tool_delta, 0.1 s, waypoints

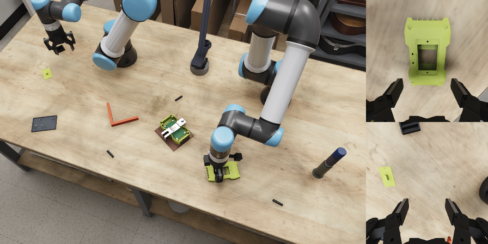R -605 1079 1056, 1 100 -1, 93 0 37, 68. L 124 1165 456, 0 100 0, 12 0 -99, 85. Camera 1221, -1 86 51, 100 1 0

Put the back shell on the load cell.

R573479524500502496500 L500500500500500500500
